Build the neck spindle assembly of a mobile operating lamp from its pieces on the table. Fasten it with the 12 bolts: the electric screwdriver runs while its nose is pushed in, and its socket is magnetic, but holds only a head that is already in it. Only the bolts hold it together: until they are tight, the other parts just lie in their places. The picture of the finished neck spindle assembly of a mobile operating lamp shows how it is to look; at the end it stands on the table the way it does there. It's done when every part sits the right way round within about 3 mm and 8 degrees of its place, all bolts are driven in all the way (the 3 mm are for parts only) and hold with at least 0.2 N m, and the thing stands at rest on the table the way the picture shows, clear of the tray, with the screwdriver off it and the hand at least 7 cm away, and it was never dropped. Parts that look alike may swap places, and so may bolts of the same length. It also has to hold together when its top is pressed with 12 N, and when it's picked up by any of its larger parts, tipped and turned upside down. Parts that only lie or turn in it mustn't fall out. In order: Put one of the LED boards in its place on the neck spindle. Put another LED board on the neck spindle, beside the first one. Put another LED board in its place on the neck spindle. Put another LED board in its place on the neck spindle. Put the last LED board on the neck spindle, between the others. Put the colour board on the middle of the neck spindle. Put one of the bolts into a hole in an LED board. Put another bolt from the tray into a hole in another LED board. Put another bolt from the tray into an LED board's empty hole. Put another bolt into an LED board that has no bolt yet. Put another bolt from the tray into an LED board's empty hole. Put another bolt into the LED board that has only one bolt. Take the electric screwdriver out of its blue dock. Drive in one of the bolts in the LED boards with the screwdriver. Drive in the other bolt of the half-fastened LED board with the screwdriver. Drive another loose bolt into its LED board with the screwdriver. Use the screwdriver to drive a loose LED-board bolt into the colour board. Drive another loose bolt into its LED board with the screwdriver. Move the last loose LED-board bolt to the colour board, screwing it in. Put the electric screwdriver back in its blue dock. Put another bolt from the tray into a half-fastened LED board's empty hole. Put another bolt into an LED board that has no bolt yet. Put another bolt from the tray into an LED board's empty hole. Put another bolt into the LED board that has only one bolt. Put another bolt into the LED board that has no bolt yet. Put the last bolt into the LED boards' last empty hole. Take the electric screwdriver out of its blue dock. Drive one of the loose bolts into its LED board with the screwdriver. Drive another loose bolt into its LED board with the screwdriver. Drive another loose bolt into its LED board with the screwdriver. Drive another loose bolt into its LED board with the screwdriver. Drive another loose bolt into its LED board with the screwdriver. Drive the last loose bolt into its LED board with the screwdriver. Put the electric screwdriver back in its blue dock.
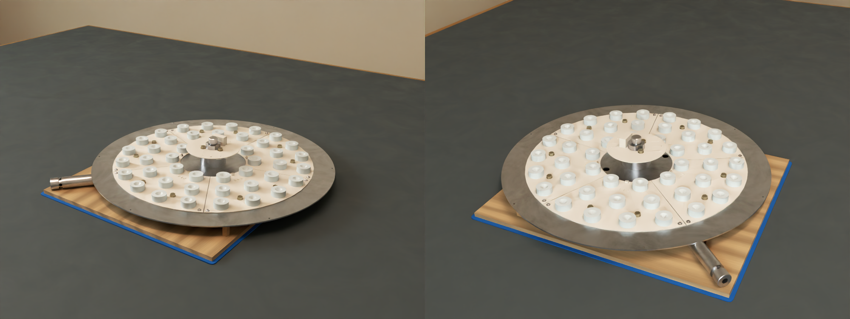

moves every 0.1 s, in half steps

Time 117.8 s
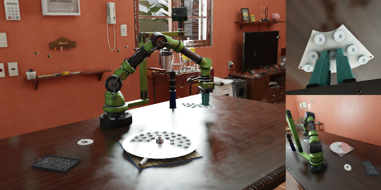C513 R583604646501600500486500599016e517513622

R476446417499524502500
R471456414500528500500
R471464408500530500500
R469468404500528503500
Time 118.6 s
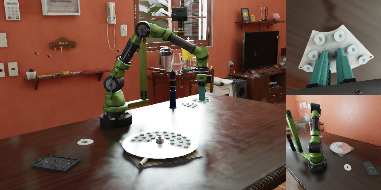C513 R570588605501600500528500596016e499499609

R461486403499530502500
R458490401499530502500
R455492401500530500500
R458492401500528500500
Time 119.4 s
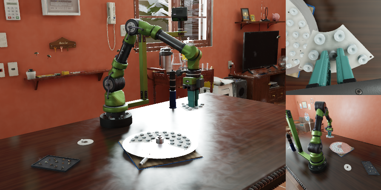C513 R551585562500600500568500574016e490497599

R450508405498530499500
R448508408498530499500
R448512411500530500500
R447518412500530500500
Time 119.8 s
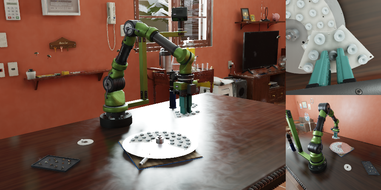C513 R540588542500600500583500556016e489499592

R442524411499530502500
R437530415499530502500
R439538422498528499500
R447546428498526499500
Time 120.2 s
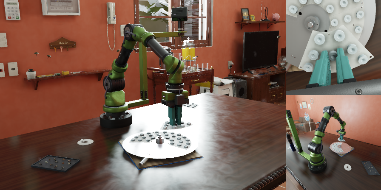C513 R526594524500600500593500536016e489503583

R459554439500522500500
R468560457500516500500
R480554474497510500500
R491542488497506500500
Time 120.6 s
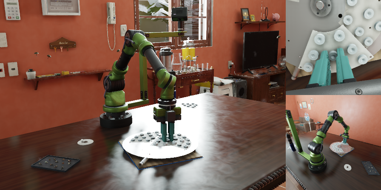C513 R519605514500600500597500525016e490510574

R497524498500502500500
R500508500
hold
hold
R500500500
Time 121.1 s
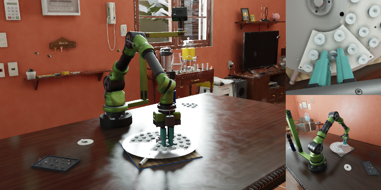C513 R519610513500600499597500523016e491511573

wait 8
R500502500
R497508500
R494510501
R496510499
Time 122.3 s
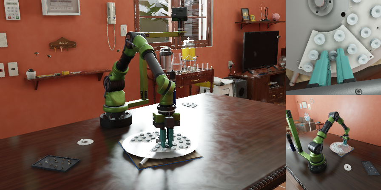C513 R518611513500600499597500523016e491512573

R497508500
R497506500
R498506499
R500506500
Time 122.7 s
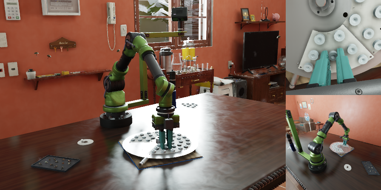C513 R518612513500600499597500523016e491512572

hold
R500502500
R500502500
R500502500
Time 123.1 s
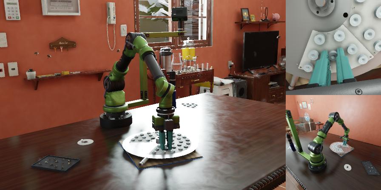C513 R518613513500600499597500523016e491512572

hold
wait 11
R500500500502500501514
R500500500502500501509
R498500499500500500500
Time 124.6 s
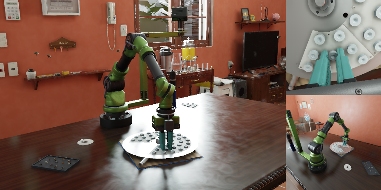C513 R518613513499600500597501523022e491513572

hold
R500500500
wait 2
R500500500500500500505
hold
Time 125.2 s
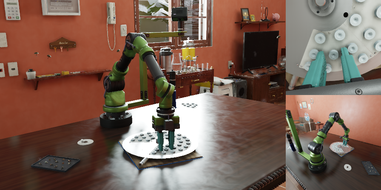C513 R518613513500600500597500523026e491513572

hold
hold
R500498500
R500494500
R500488500
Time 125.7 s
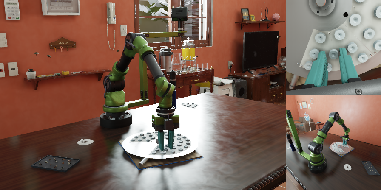C513 R518613513500600500597500523025e491512572

R500484500
R498486499
R498488499
hold
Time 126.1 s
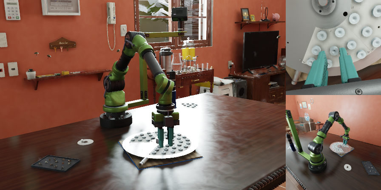C513 R517610513500600500597500523025e490511573

R500498500
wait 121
R502494504
R507482513
R518472532501502498500
